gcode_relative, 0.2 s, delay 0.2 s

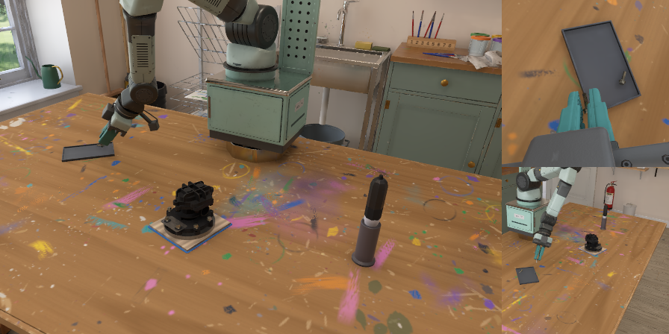R 285 -357 70, 10 -63 -77, -78 -54 34, 11. Camera 1057 463 545, -80 -37 -47, -43 90 3

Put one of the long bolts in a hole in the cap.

G91 G1 X-11.4 Y-16.9 Z-4.7 A0.1 B-4.2 C-6.6 S0.3
